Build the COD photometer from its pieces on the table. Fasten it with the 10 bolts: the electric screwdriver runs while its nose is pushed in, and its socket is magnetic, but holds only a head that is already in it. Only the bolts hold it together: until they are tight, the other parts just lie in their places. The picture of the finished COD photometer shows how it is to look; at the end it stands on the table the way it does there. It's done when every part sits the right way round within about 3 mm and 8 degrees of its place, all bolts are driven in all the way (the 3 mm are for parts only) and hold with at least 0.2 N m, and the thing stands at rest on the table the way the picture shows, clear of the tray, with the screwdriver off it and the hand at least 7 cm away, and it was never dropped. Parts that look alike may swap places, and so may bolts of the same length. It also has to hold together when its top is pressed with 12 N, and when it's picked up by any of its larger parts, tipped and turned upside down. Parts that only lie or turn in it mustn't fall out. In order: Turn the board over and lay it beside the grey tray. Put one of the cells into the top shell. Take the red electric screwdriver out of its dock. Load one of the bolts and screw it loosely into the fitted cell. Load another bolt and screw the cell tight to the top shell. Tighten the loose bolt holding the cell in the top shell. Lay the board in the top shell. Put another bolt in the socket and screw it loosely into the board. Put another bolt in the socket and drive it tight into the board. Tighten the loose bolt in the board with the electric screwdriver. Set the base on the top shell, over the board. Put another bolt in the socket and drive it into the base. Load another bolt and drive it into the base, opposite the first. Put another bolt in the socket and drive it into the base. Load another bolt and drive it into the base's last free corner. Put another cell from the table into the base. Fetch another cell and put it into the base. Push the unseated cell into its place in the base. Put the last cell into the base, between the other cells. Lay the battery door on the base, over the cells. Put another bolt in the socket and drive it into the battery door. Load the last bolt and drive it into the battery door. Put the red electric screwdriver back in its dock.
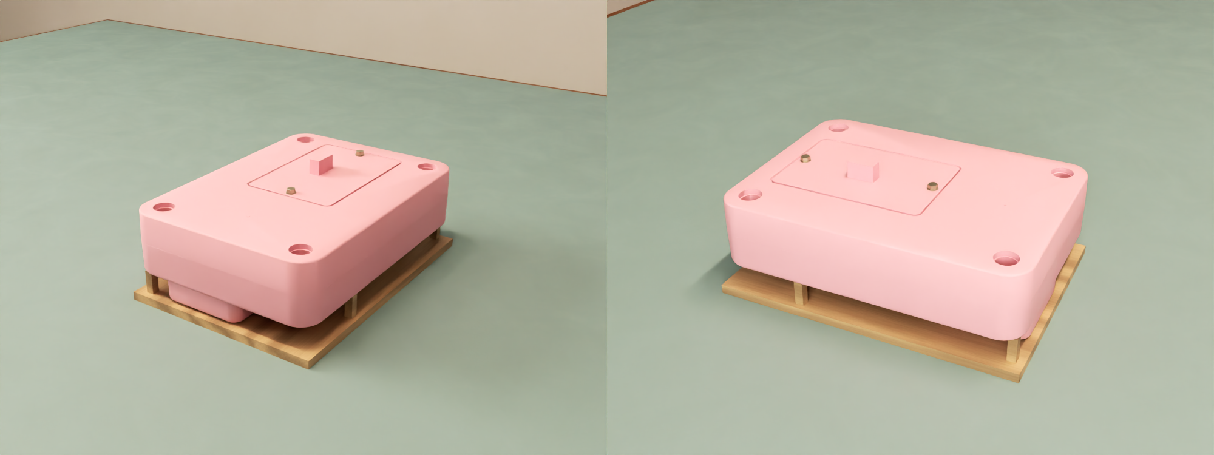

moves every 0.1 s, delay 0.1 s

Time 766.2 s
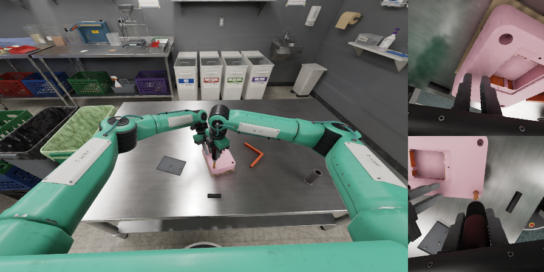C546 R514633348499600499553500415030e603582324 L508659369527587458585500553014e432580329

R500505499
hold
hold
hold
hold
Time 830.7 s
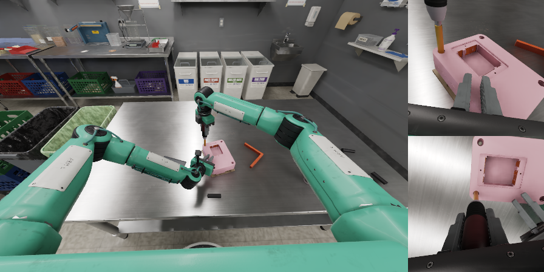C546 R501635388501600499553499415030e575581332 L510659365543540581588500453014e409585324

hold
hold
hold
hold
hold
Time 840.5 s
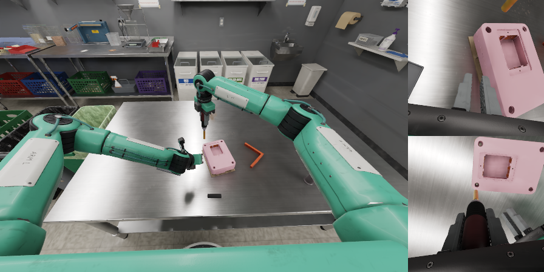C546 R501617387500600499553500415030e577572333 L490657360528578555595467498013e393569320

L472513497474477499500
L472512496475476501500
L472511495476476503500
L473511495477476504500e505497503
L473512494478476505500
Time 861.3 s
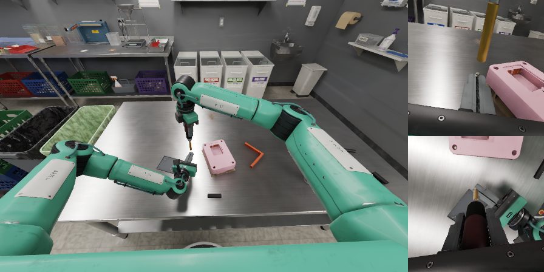C546 R483614364500600500553500415030e570574334 L484653366522516596597500477002e394593314

R501507501
R502510502
R502510502
R502507501
hold
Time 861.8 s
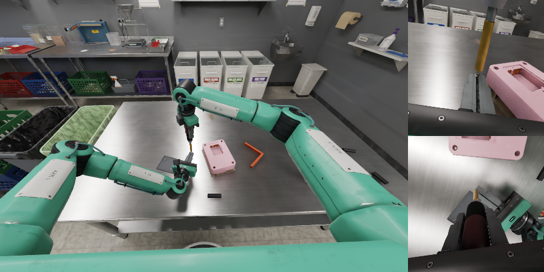C546 R484619365500600500553500415030e570576334 L484653366522516596597500477002e394593314

hold
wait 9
R500498498
R500498497
hold
hold
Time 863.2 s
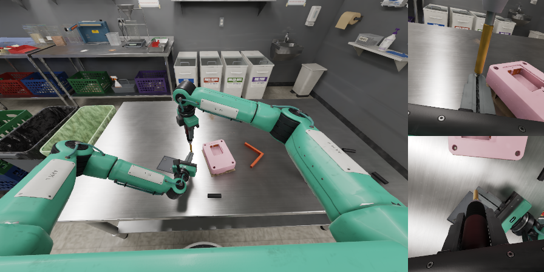C546 R483619365500600500553500415030e570576334 L484653366522516596597500477002e394593314

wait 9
R501500498
R500501498
R500503498
R500504498
R501506498 L501498499501500500500
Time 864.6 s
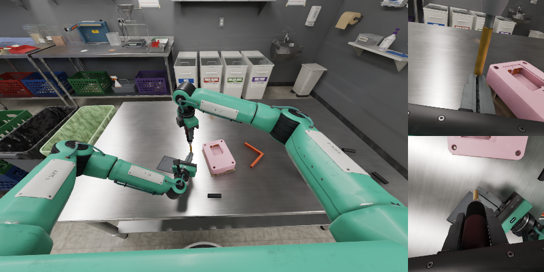C546 R483620365500600500553500415030e570577333 L483654366522516596597500477002e394593314

R501507498 L501496500
L501496500
R500503498
R500499497
R500496497
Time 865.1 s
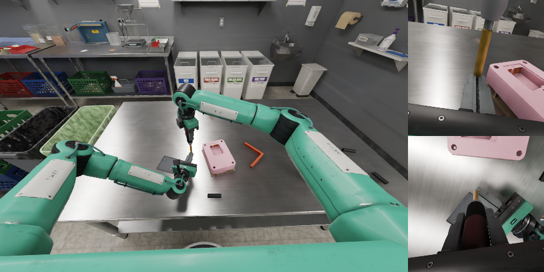C546 R483621365500600500553500415030e570577333 L483654366523516596597500477002e394594314

R500496498
hold
hold
hold
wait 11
L501499499500500500514
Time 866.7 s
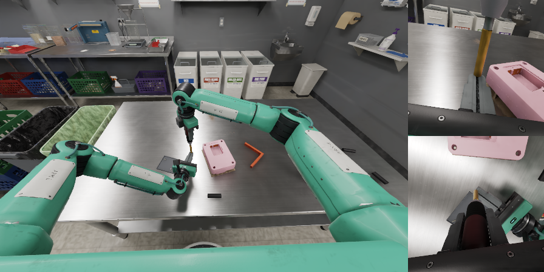C546 R483620365500600500553500415030e570577334 L483653366522515596597500477002e394593314

L501499499500500500512
hold
R501498499 L500499499
hold
hold
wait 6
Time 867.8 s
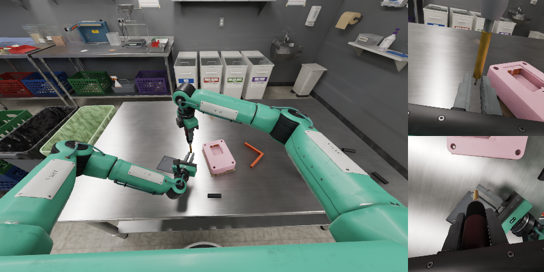C546 R483620365500600500553500415030e570577333 L484653366522516596597500477014e394593314

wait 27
R501492498
R501483498
R510480497
R523485495
R536491494
R544495492
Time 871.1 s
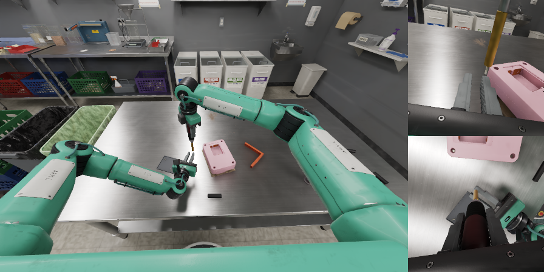C546 R489614363500600500553500415030e579574333 L484653366522516596597500477014e394593314

R547498492 L507498497499501501500
R548498492 L516496494497503502500
R548500492499500500500 L528494491495506502500
R549506493 L538493488493508503500
R548511493 L545493484491509504500
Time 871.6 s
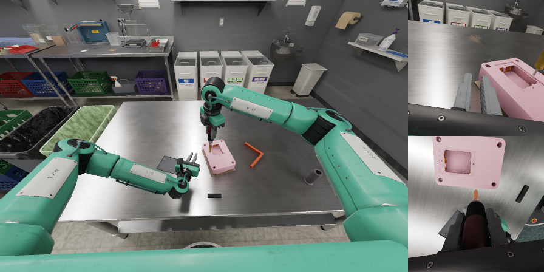C546 R513614360499600499553500415030e602576326 L492652364528521594596501472014e398592317

R546512492500500500500 L548492482490510504500e527489516
R543512490 L548492483491510503500
R541512491 L545494484491510503500
R531513494 L535501490493508502500
R517516496 L523511498496505501500
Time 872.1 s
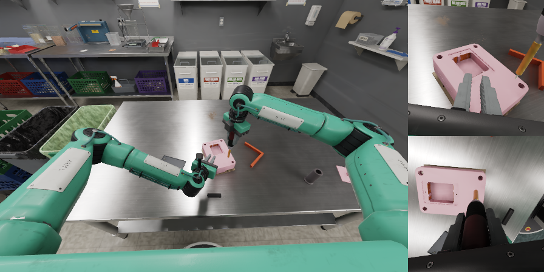C546 R536621356499600499553500415030e620579315 L515648356541538583589501455014e411587324

R505512499 L511519504e514506501
L504520505
R499499499 L502514503500500500500
hold
L499500499
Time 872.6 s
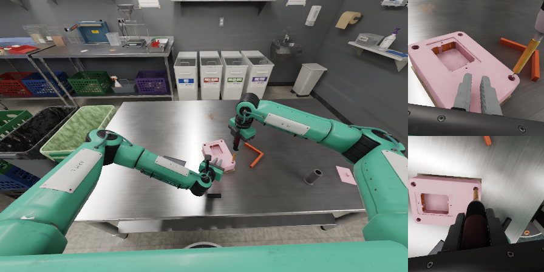C546 R539626356499600499553500415030e621580313 L521657358543540581588500453014e416591323

hold
hold
hold
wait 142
R499499499
R499503500
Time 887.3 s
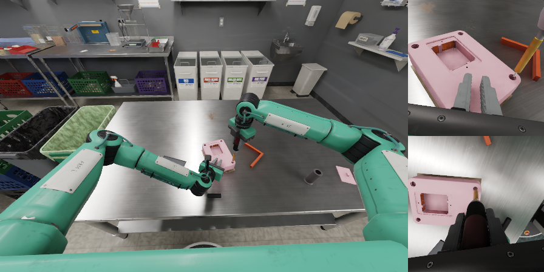C546 R539626356499600499553500415030e621580314 L520657358543540581588500453014e416591324

R499508500
R500510500
R500508500
hold
hold
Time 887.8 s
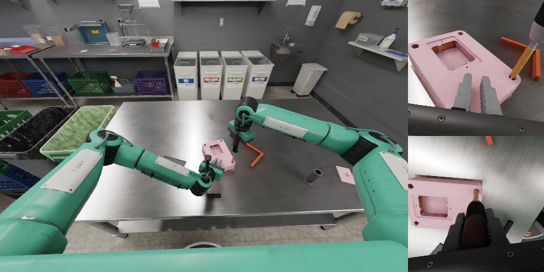C546 R539630357499600499553500415030e621582313 L520657358543540581588500453014e416591323

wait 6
R499499499
R499500498
R499501498
R500502498
R500502498
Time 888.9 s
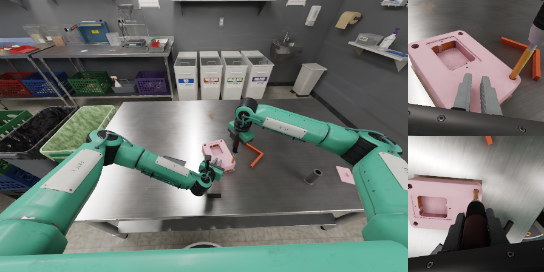C546 R539631356499600499553500415030e621583313 L520657358543540581588500453014e416591324

R500501499
R500501499
R500501499
R500501499
R500501499
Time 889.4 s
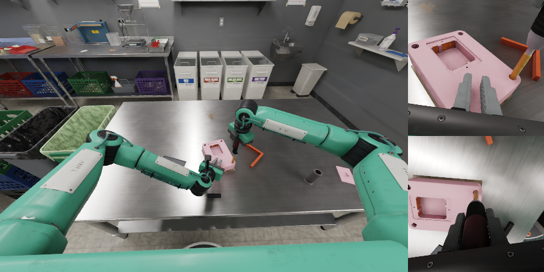C546 R539633356499600499553500415030e622584312 L520657358543540581588500453014e416591324

hold
R500501501
hold
R499501500
R498501498
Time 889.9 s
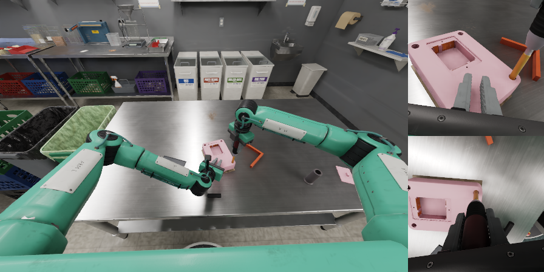C546 R539633357499600499553500415030e621584313 L520657358543540581588500453014e416591324

R499500497
R500500497
R501501498
R502501498
R502501499
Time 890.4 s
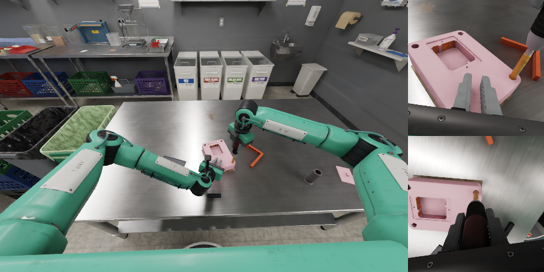C546 R539633356498600500553501415030e622584312 L520657358543540581588500453014e416591324

R502501500
R501501501
hold
R499501501
hold
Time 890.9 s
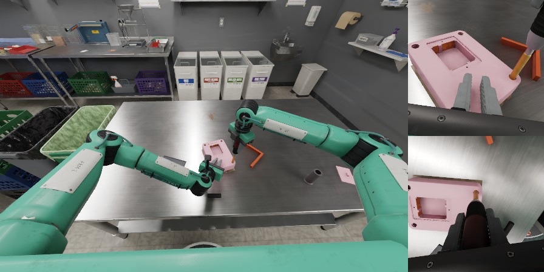C546 R540633357498600498553500415030e622584313 L520657358543540581588500453014e416591324

R500501499
hold
hold
L500499499
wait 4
R500502499
R500504499
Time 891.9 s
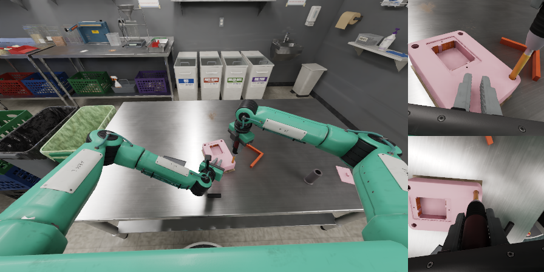C546 R539633357498600499553500415030e622584313 L521657358543540581588500453014e416591324

hold
hold
hold
hold
hold
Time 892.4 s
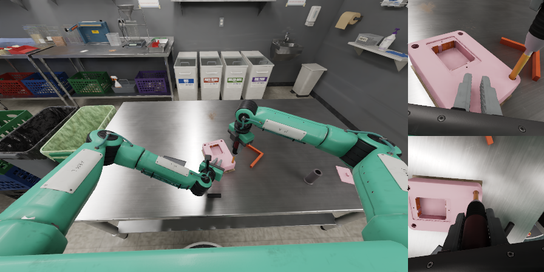C546 R539633357498600499553500415030e622584313 L521657358543540581588500453014e416591324

hold
hold
hold
hold
hold
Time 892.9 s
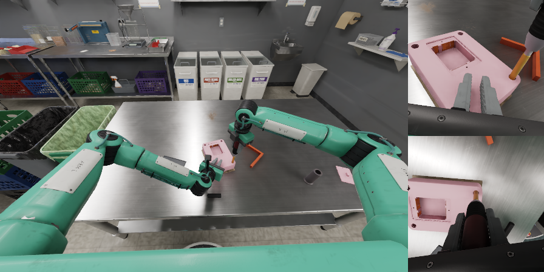C546 R539633357498600499553500415030e622584313 L521657358543540581588500453014e416591324

hold
hold
hold
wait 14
R500503499
hold
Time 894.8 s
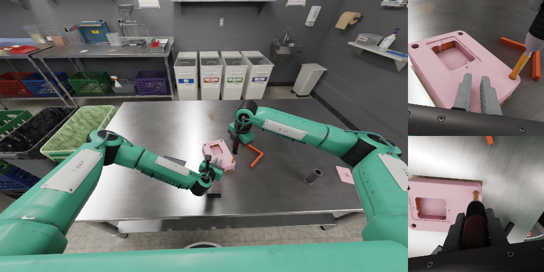C546 R539633357498600499553500415030e622584313 L521657358543540581588500453014e416591324

R500504499
hold
R500504499
R500504499
hold
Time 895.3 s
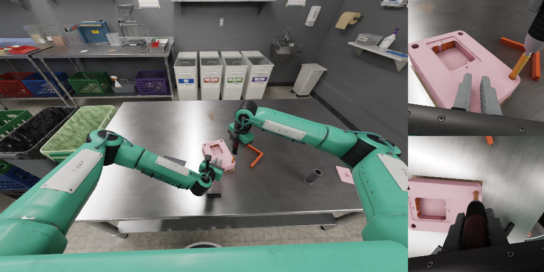C546 R539634357499600499553500415030e621584313 L521657358543540581588500453014e416591324

R500504499
hold
R500505499
hold
hold
